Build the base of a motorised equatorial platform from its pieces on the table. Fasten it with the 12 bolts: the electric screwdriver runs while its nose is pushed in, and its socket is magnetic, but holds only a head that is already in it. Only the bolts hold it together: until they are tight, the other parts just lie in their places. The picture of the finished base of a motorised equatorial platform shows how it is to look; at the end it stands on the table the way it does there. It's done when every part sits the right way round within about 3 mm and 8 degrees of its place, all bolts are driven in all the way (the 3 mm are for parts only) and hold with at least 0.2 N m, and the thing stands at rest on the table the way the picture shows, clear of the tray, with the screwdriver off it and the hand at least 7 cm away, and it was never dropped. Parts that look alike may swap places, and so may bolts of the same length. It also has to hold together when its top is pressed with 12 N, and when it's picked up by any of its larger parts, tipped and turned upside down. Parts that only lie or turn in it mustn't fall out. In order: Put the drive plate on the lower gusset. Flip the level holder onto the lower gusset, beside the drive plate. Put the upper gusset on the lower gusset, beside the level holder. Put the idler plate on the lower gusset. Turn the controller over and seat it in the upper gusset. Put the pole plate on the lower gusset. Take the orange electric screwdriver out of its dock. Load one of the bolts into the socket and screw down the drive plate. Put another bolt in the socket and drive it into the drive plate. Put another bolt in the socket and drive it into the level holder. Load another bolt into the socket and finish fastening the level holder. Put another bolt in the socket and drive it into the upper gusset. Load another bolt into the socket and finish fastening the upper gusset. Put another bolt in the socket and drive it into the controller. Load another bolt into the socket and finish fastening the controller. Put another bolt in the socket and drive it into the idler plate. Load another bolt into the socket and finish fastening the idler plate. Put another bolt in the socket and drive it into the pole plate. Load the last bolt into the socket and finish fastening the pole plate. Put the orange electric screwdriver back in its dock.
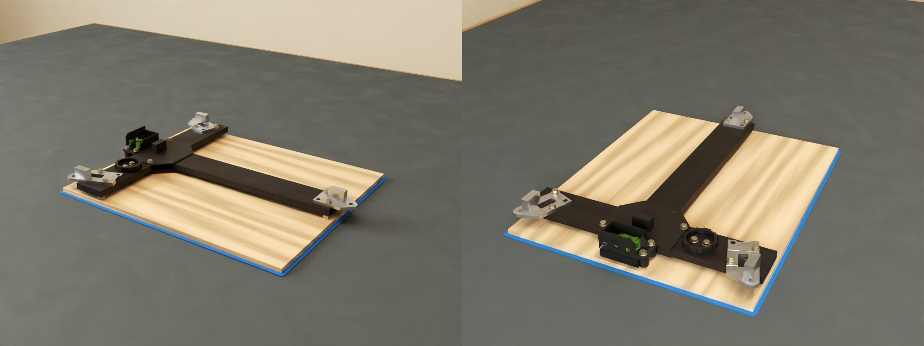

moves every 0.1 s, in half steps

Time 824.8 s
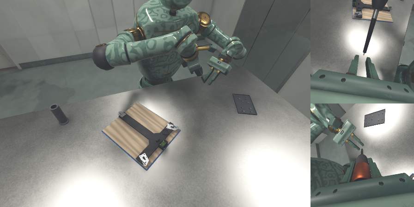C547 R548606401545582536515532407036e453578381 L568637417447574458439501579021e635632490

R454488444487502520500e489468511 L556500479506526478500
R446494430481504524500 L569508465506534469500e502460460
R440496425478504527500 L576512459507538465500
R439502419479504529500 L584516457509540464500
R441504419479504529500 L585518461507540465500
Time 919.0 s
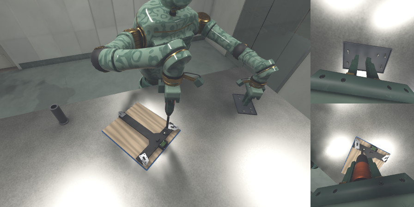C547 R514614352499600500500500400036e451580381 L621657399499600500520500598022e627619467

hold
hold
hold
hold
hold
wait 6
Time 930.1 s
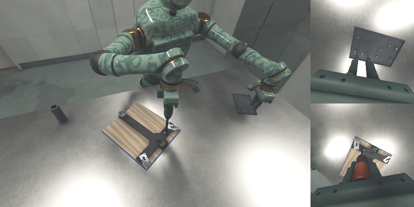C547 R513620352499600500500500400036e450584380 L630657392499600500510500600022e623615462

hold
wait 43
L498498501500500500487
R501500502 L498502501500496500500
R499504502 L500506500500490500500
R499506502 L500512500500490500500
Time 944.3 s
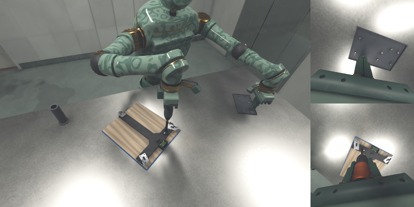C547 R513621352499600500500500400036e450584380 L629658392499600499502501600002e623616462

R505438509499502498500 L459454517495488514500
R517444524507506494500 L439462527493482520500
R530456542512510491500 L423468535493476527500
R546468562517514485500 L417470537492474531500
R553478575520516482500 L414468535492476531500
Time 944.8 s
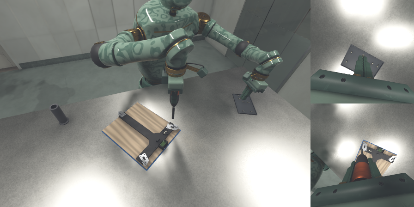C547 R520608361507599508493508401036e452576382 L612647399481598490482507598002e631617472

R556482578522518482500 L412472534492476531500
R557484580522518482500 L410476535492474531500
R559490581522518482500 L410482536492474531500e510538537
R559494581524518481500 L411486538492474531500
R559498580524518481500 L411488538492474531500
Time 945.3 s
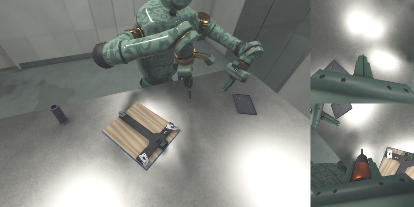C547 R536605383526593525480531407036e454577381 L587642408459588474457506590002e635625482

R556500576521518480500 L414488535489476530500
R550500571520516482500 L420492532491478527500
R544500563519514485500 L431494527492480525500e486546525
R532500543515510488500 L447496520494486518500
R520498528510506491500 L466496513497492511500
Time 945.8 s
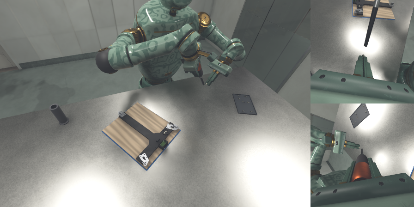C547 R549605400543583536473550417036e456582380 L568639416448574459439501579002e633635489

R507498512 L483498507
hold
hold
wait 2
R501498502
hold
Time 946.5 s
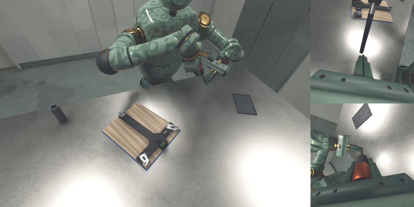C547 R550605401545581537473551419036e456583380 L566639417447573458438500579002e633636489

hold
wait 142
R497496503
R495498505
R494502508
R494504510
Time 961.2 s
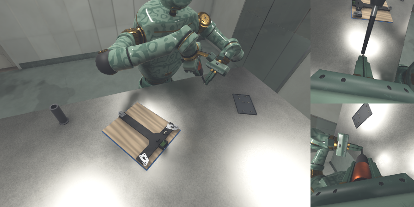C547 R550606402545581537473551419036e455583380 L566639417447573458438500579002e633636489

R496504509
R500504506
R501504504
R501504504
hold
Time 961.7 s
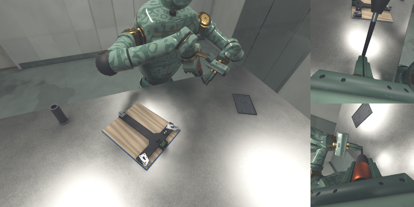C547 R550608403545581536473551419036e455584379 L566639417447573458438500579002e633636489

R501498504 L500496500498498501500
R503496503
R504498501502500499500
L498498501
R500500500
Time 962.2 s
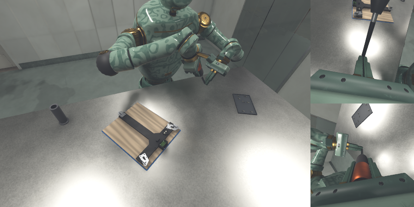C547 R550608403545581537473552419036e456584379 L566639416447573457437500578001e633636490

R497500503
R497500505
R499498504497494497500
R501498504490482492500
R503498503484468486500
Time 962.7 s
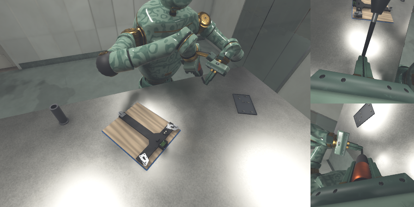C547 R550608404545582536482548414036e455584379 L566639417447573457437500578002e633636489

R502500501475452478500
R501500502470442473500
R501500502467440471500
R502500501467440471500
R502500501467440471500
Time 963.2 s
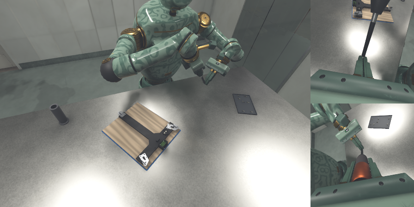C547 R550608403545581537540518410036e458591378 L566639417447573457437500578001e633636489

R501498502467440471500
R501498502467440471500
R501498504481462482500
R501500504505506503500
R499500504523540517500
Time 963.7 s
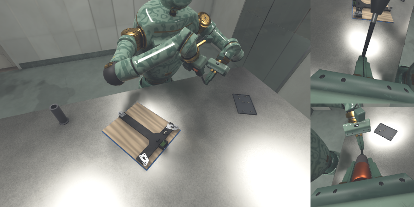C547 R550609403545581537561502421036e460595378 L566639417447573457437500578001e633636489

R499498504531554523500
R499498504534558526500
R499498504534558526500
R499498504526546520500
hold
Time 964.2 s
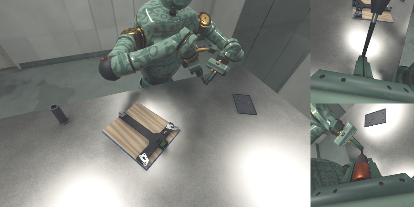C547 R550608404545581536514534407036e457589378 L566639417447573457438500578001e633636489

R501498502502500499500
R501498502499496498500
hold
hold
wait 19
L498500501500500500520
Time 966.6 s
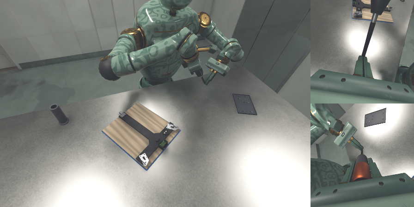C547 R550608403545581537515533407036e457589378 L566639417447573457437500578002e633636489

hold
hold
L501498502
hold
hold
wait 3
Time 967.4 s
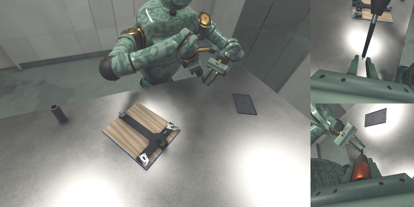C547 R550608404545581537516534407036e457589378 L566639417447573457437500578022e633636489

hold
hold
hold
hold
hold
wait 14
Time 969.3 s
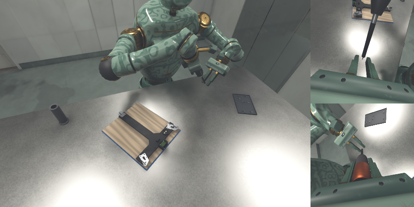C547 R550608404545581537516534407036e457589378 L566639417447573457437500578022e633636489

hold
hold
hold
hold
hold
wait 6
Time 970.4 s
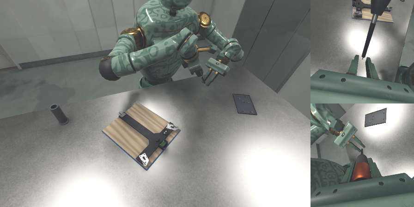C547 R550608404545581537516534407036e457589378 L566639417447573457437500578022e633636489

hold
hold
hold
hold
hold
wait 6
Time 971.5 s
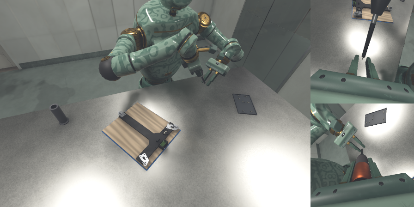C547 R550608404545581537516534407036e457589378 L566639417447573457437500578022e633636489

hold
hold
hold
hold
hold
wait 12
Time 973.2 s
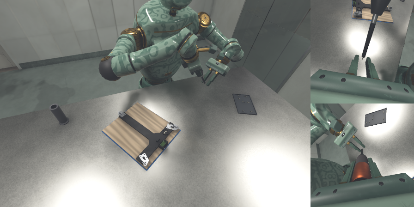C547 R550608404545581537516534407036e457589378 L566639417447573457437500578022e633636489

hold
hold
hold
hold
hold
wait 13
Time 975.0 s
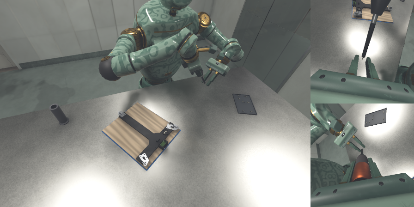C547 R550608404545581537516534407036e457589378 L566639417447573457437500578022e633636489

hold
hold
hold
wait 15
R495490497 L505494505500502500500
R489480489498500501500 L517486508499504498500
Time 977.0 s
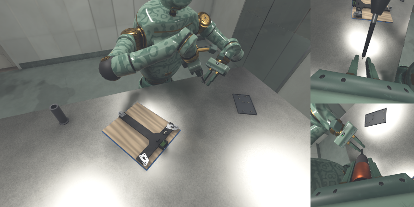C547 R550608403545581537516534407036e457589378 L566639417447573457438500578022e633636490

R474478472495500505500 L536486503502510491500
R459482455491502513500 L554492492504518482500
R448486439488504516500 L570500483506526476500
R442490431486502518500 L582504482507532471500
R440492429485502521500 L586508481506534469500
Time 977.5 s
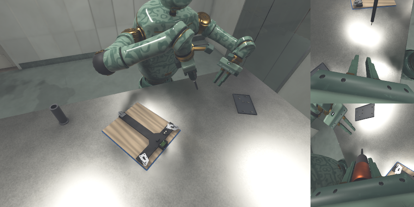C547 R538604390536589529511527404036e452583380 L583638414453583470455507589022e637626487

R440492429485504521500 L588512481508534469500e500466471
R440496429485504521500 L590514480508534469500
R441502427483502521500 L586516479506534469500
R441504427483502521500 L586518479506534467500
R442506429484502519500 L584522480506532467500
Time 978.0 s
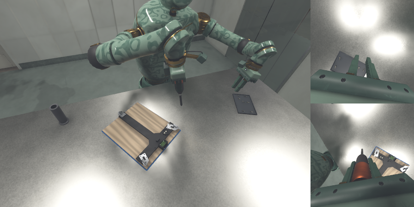C547 R522604370518597514504514401036e448578382 L608643409472595489490508599022e636617479

R442510429484504519500 L584528480506532467500
R443512428485504521500 L584530480506532467500
R449518435484502519500 L574534482505528472500
R459526449488502516500 L560540484504522476500
R473530468492502510500 L539540490502514483500
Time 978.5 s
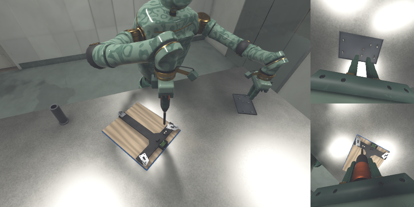C547 R508610351501600501500501400036e447578382 L629652404496600500519501598022e632617472

R488528485 L517534495500506492500e484530494
R497518497 L504520499499502496500
hold
R499498502 L499500502
hold
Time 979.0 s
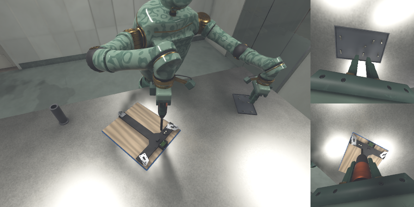C547 R507614349500600500500500400036e446581382 L631657403499600500522500598022e629622471

hold
hold
hold
hold
hold
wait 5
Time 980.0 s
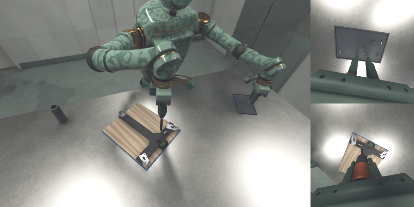C547 R507614349499600500500500400036e446581382 L631657403499600500522500598022e629622471

hold
hold
hold
hold
hold
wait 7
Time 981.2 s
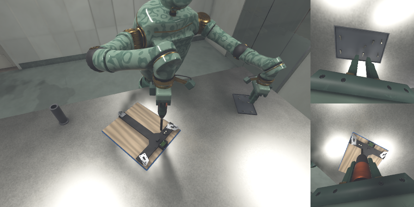C547 R507614349499600500500500400036e446581382 L631657403499600500522500598022e629622471

hold
hold
hold
hold
hold
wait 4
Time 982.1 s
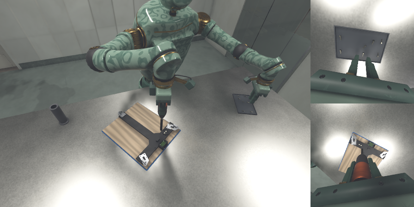C547 R507614349499600500500500400036e446581382 L631657403499600500522500598022e629622471

hold
hold
hold
hold
hold
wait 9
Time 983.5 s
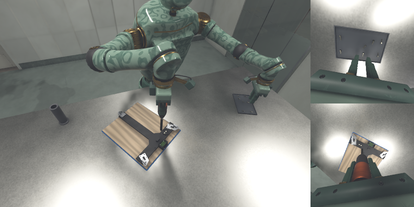C547 R507614349499600500500500400036e446581382 L631657403499600500522500598022e629622471

hold
hold
hold
hold
hold
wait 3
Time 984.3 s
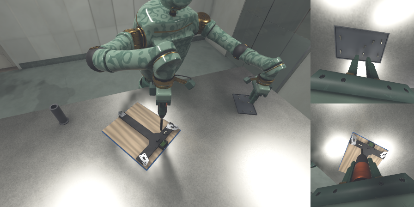C547 R507614349499600500500500400036e446581382 L631657403499600500522500598022e629622471

hold
hold
hold
hold
hold
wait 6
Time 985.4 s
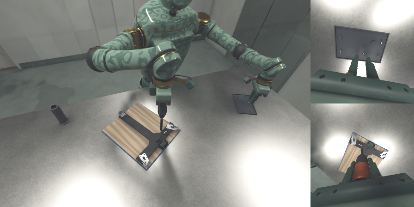C547 R507614349499600500500500400036e446581382 L631657403499600500522500598022e629622471

hold
hold
hold
hold
hold
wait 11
